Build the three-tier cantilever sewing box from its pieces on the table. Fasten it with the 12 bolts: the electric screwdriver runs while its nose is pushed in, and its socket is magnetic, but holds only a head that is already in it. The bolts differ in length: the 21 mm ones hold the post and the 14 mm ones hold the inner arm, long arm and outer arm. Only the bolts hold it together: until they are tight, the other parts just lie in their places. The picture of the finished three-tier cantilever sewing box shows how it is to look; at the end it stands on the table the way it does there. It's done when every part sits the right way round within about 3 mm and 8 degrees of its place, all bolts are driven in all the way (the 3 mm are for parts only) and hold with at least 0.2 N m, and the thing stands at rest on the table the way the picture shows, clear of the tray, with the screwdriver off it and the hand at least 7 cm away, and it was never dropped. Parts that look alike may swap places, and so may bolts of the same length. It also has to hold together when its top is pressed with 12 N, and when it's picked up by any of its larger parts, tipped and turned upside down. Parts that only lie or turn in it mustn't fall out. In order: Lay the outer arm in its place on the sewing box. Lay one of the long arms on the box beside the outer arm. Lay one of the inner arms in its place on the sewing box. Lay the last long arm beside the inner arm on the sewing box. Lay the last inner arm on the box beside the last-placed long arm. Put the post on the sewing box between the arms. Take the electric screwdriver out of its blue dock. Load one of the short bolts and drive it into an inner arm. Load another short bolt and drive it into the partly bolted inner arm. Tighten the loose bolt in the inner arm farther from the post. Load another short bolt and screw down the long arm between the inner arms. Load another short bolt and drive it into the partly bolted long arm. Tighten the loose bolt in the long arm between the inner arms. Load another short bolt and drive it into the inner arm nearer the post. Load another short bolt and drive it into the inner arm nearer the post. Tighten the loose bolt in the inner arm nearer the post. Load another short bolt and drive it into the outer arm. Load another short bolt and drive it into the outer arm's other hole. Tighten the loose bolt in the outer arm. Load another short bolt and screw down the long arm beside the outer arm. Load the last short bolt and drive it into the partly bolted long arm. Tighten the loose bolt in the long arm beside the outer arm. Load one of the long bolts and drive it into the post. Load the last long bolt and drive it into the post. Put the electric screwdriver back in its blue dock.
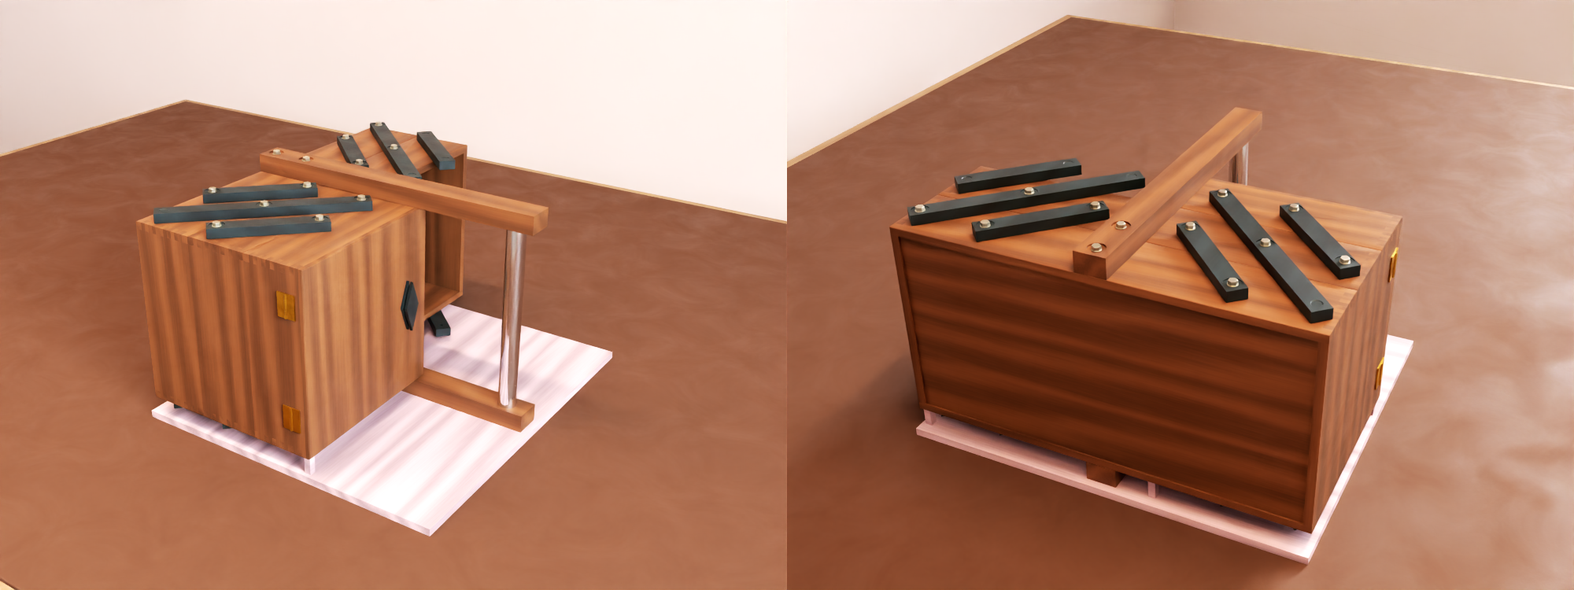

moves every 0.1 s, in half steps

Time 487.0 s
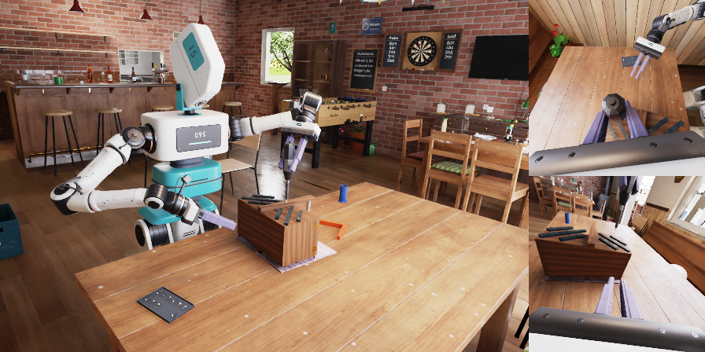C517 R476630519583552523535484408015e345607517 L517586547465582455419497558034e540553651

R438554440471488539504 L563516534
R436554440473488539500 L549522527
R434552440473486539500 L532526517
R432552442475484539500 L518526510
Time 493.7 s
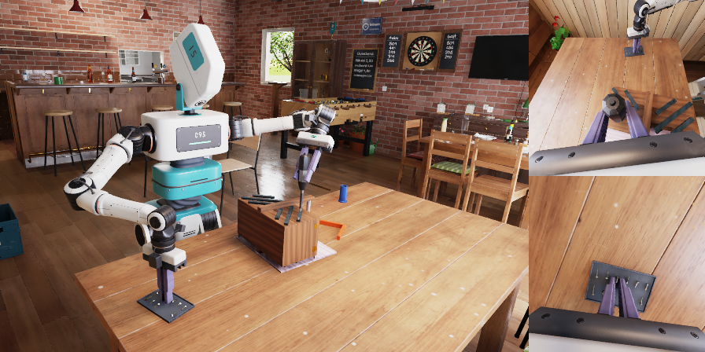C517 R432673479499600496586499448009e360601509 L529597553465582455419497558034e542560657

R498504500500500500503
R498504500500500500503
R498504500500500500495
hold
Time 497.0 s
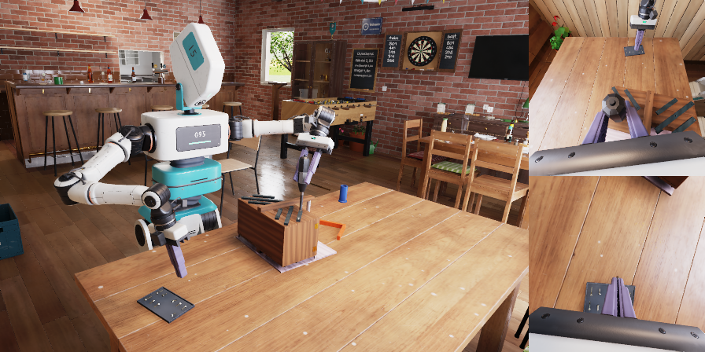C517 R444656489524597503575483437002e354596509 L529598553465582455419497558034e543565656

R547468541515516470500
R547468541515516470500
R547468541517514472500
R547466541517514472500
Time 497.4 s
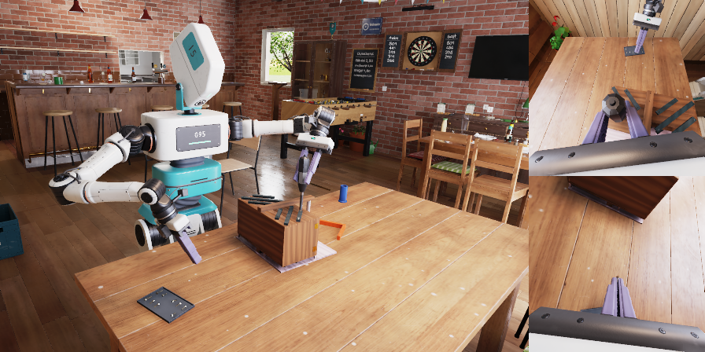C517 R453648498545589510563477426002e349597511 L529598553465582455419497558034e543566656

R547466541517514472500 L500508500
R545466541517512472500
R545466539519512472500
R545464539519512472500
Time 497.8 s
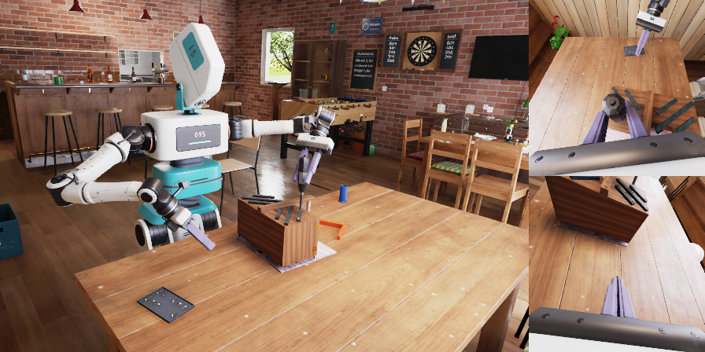C517 R463640507563576516550475417002e346599513 L529598553465582455419497558034e543566656

R545464541519512472500 L500508498
R545464541521510473500
R545464541521508473500
R543464541521508473500 L500508500
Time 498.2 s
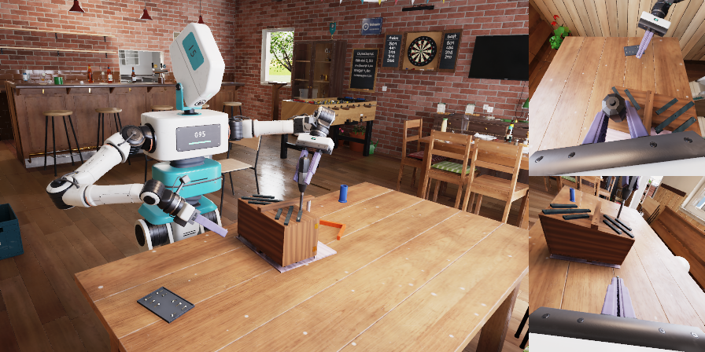C517 R473632516578559521539480410002e344602515 L529599553465582455419497558034e543566656

R543464539523508473500
R543462539523508473500 L500508500
R543462539523508475500
R541462539523506475500
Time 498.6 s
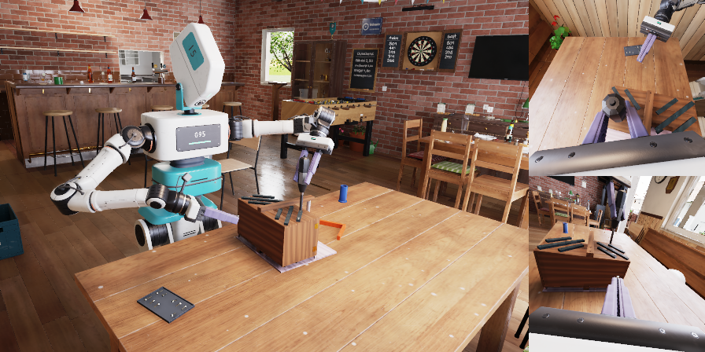C517 R482624525589538524530489405002e345608518 L529599553465582455419497558034e543566656

R541462539523504475500 L500510500
R539464539523504475500
R533470533519504478500
R525476523514504482500
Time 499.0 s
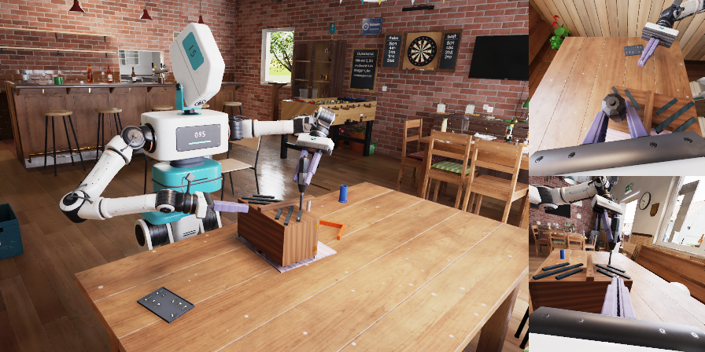C517 R489617532595519526526499404002e349617522 L529599553465582455419497558034e543566656

R516486514508502490500
R506496506504500496500
hold
hold
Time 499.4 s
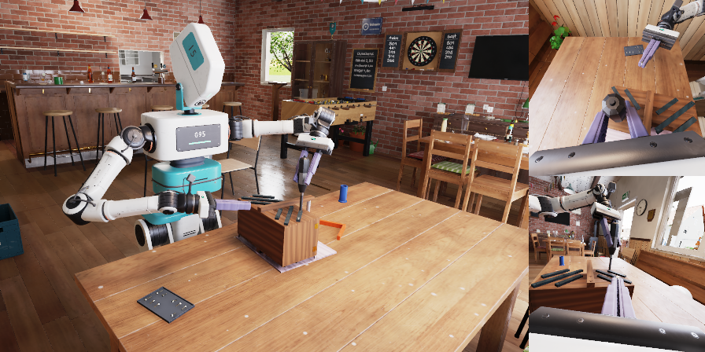C517 R490616534595515526526501403002e350619523 L529599553465582455419497558034e543566656

L500510500
hold
hold
hold
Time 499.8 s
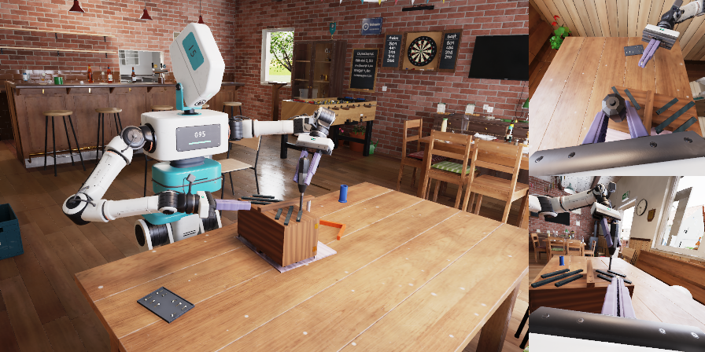C517 R490616534595515526526501403002e350619523 L529599553465582455419497558034e543566656

hold
hold
L500510498
hold
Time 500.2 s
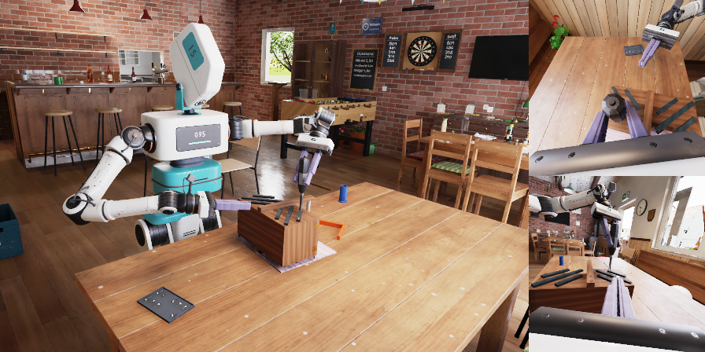C517 R490616534595515526526501403002e350619523 L529599553465582455419497558034e543566656

hold
hold
hold
L500510500
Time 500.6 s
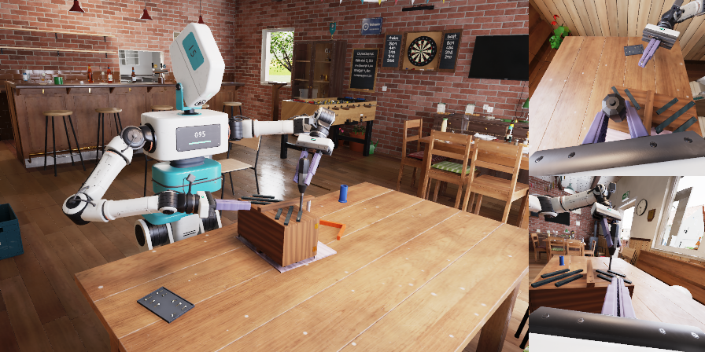C517 R490616534595515526526501403002e350619523 L529599553465582455419497558034e543566656

hold
hold
hold
hold
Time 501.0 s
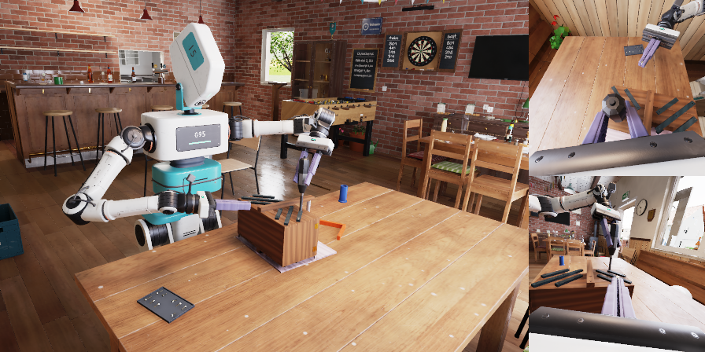C517 R490616534595515526526501403002e350619523 L529600553465582455419497558034e543566656

hold
L500510500
hold
hold
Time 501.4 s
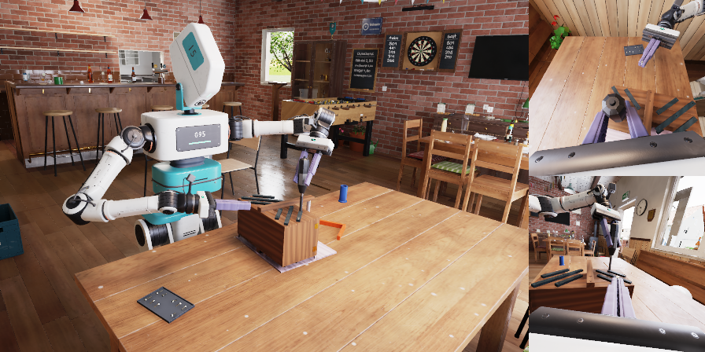C517 R490616534595515526526501403002e350619523 L529600553465582455419497558034e543566656

hold
L500510498
hold
hold
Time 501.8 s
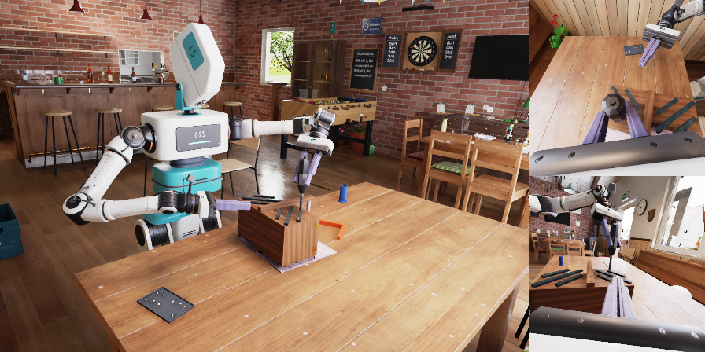C517 R490616534595515526526501403002e350619523 L529600553465582455419497558034e543566656

L500510500
hold
hold
hold
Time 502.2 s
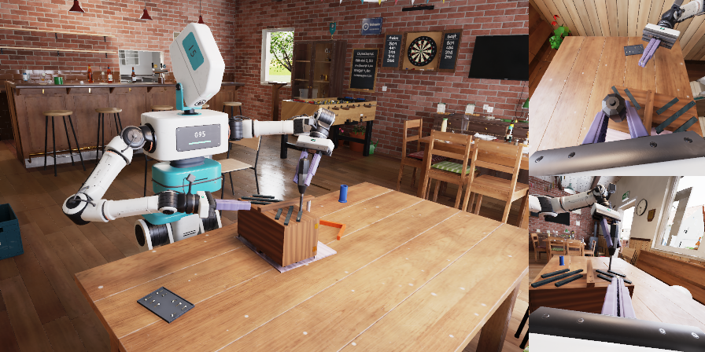C517 R490616534595515526526501403002e350619523 L529600553465582455419497558034e543566656

hold
hold
hold
hold
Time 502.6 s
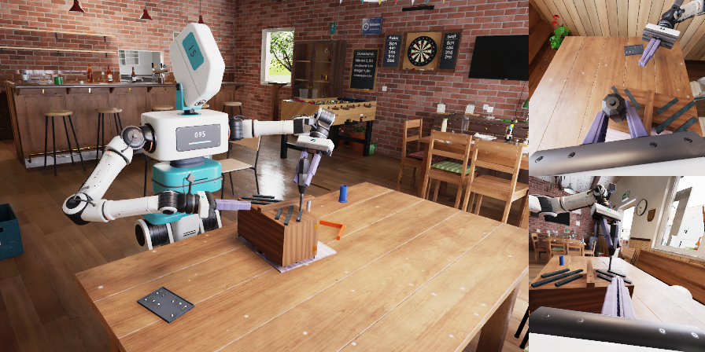C517 R490616534595515526526501403002e350619523 L529600553465582455419497558034e543566656

hold
hold
hold
Re506520514 Le501576476
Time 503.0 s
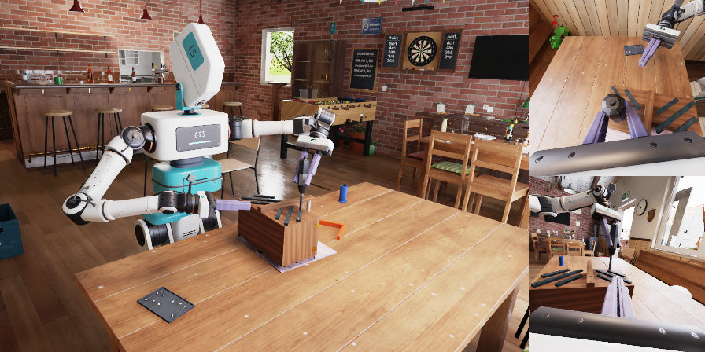C517 R490616534595515526526501403002e350619523 L529600553465582455419497558034e543566656

hold
L502508500
L500500500
L498492500
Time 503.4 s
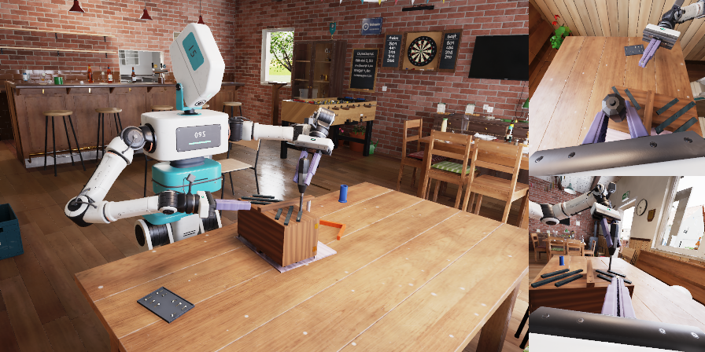C517 R490616534595515526526501403002e351622525 L529599553465582455419497558034e543575653

L498482496
L496472486
L493464474
L491480456
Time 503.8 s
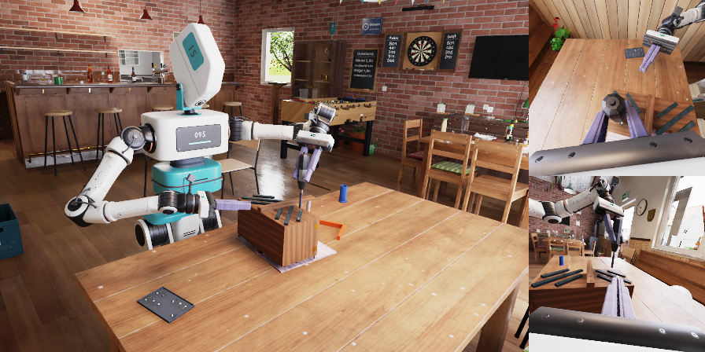C517 R490616534595515526526501403002e351622525 L528595549465582455419497558034e543573649

L490492440
R500500500 L488500438
L487502446
L493506464
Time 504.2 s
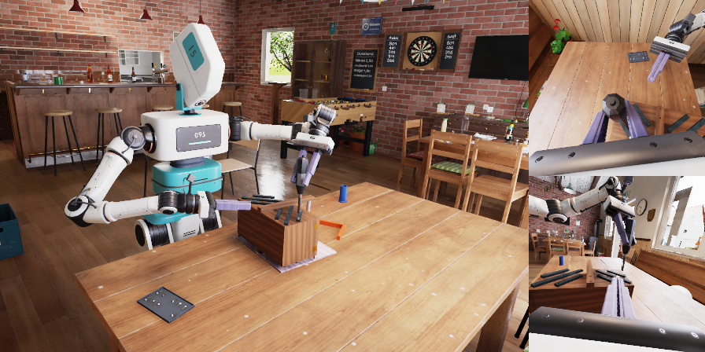C517 R490616533595515526526501403002e351622525 L525595536464582456419496559034e540571637

L497510480
L498510492
L498508498
L500506500
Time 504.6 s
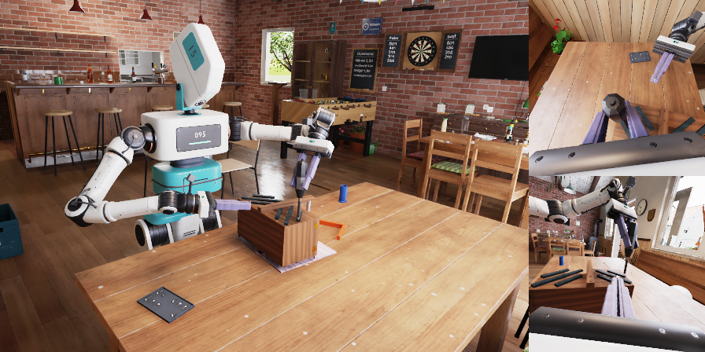C517 R490616534595515526526501403002e351622525 L525598535465582455419497558034e539572635

L500506500
L500506500
L500506502
L500508502
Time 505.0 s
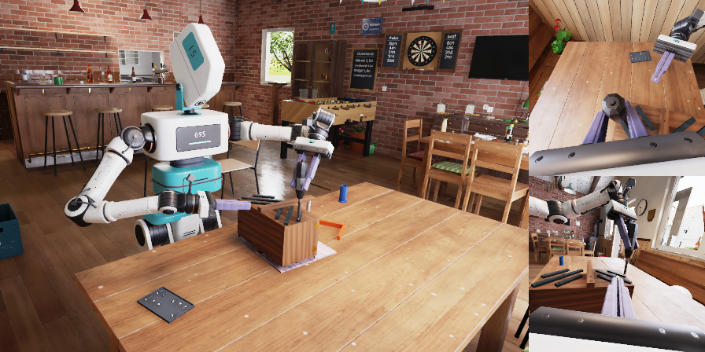C517 R490616534595515526526501403002e351622525 L525598535465582455419497558034e539572635

L500510500
L500510500
L500512500
hold
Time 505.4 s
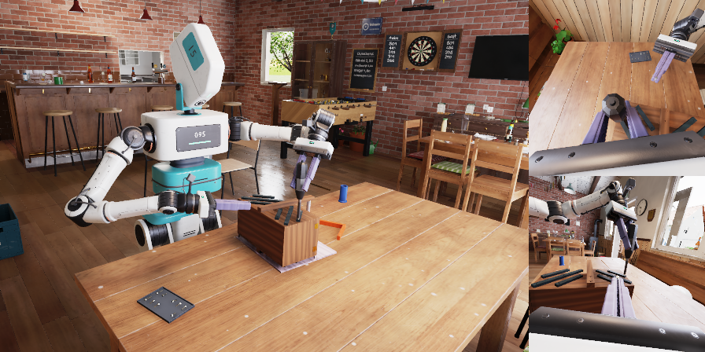C517 R490616534595515526526501403002e351622525 L525599535465582455419497558034e540572635

L500510500
hold
hold
L502510498
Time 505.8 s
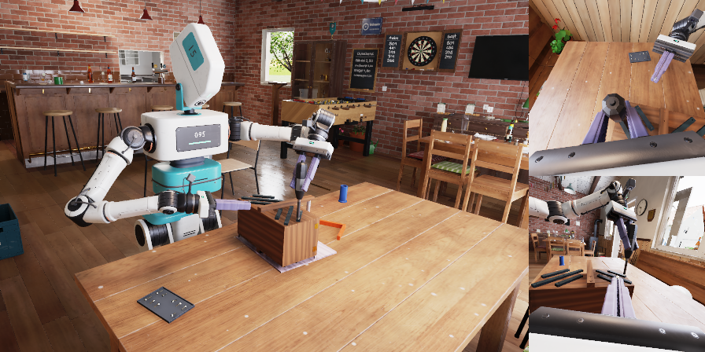C517 R490616534595515526526501403002e351622525 L525599535464582455419496558034e540573635

L502512498
hold
hold
hold
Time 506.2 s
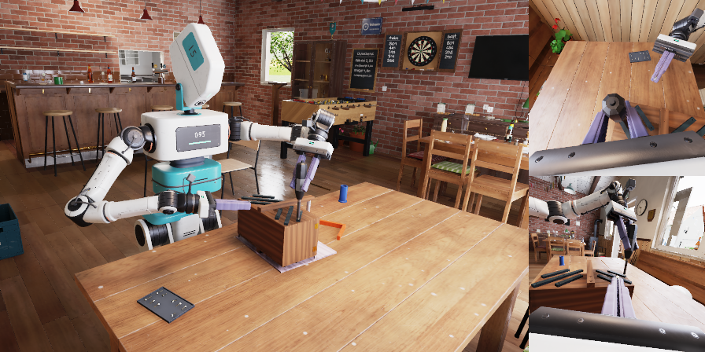C517 R490616534595515526526501403002e351622525 L525599535464582455419497558034e540573635

hold
hold
L502512498
hold
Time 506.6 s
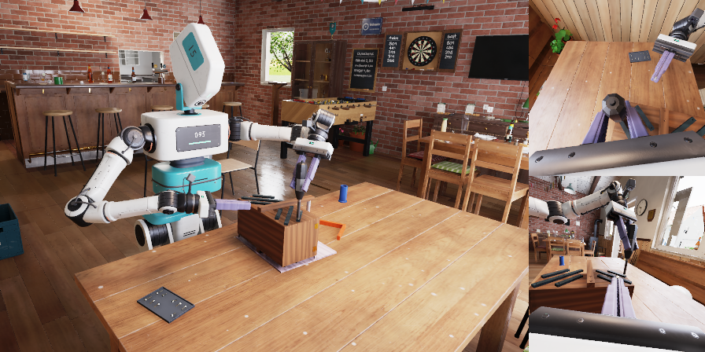C517 R490616534595515526526501403002e351622525 L525599535464582455419497558034e540573635

hold
hold
hold
hold
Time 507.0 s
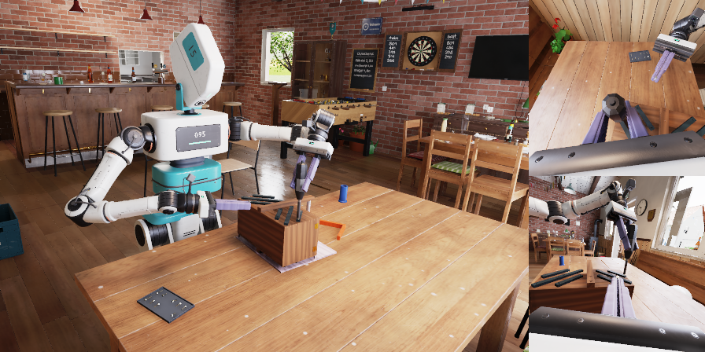C517 R490616534595515526526501403002e351622525 L525599535465582455419497558034e540573635

L502512498
hold
L500514496
hold
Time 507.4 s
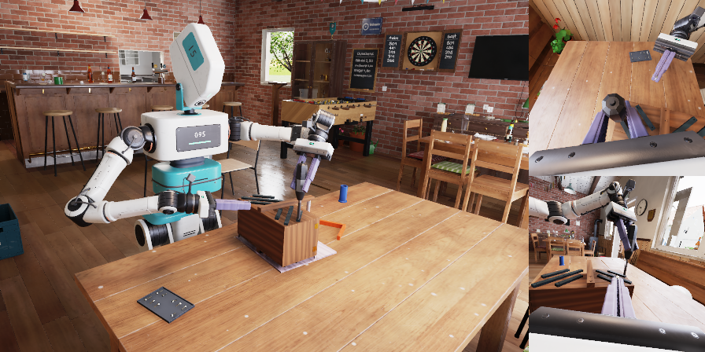C517 R490616534595515526526501403002e351622525 L525600535465582455419497558034e540573635

hold
hold
hold
hold
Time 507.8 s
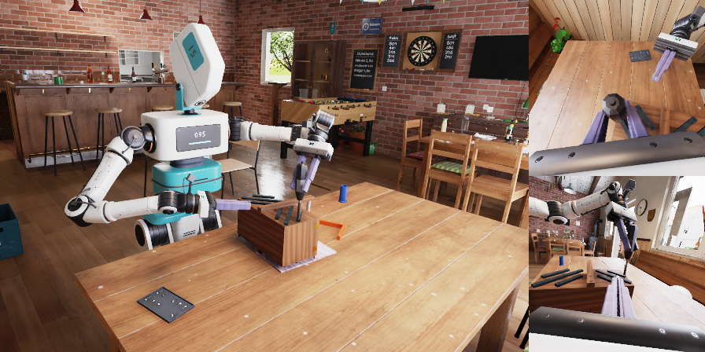C517 R490616534595515526526501403002e351622525 L525600535465582455419497558034e540573635

hold
hold
L500512498
hold
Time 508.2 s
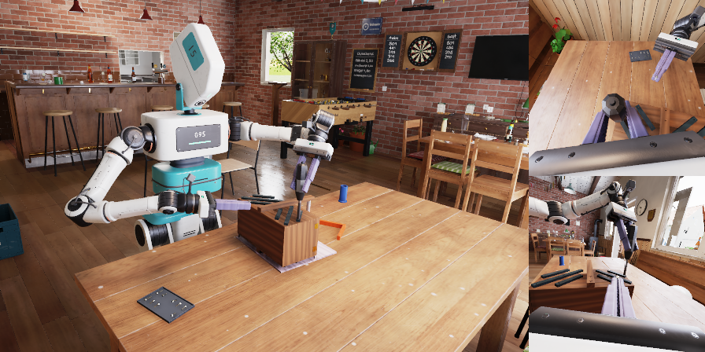C517 R490616534595515526526501403002e351622525 L525600535465582455419497558034e540573635

hold
hold
hold
hold
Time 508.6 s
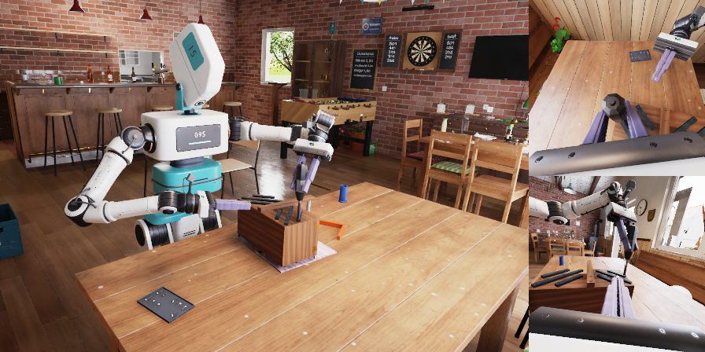C517 R490616534595515526526501403002e351622525 L525600535465582455419497558034e540573635

hold
hold
hold
hold
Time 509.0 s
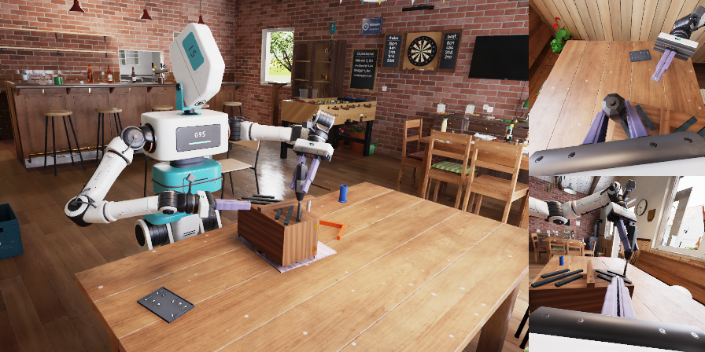C517 R490616534595515526526501403002e351622525 L525600535465582455419497558034e540573635

hold
hold
hold
hold
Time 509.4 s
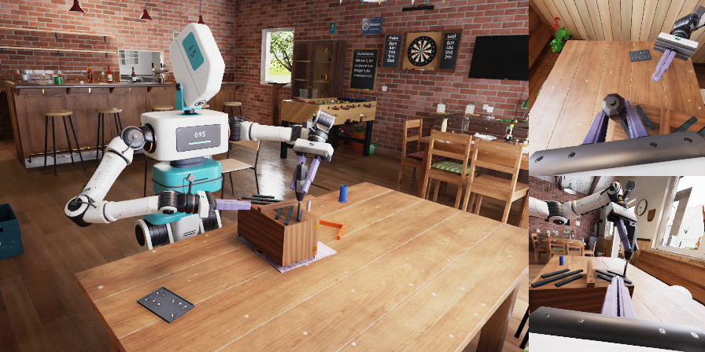C517 R490616534595515526526501403002e351622525 L525600535465582455419497558034e540573635

hold
hold
hold
hold
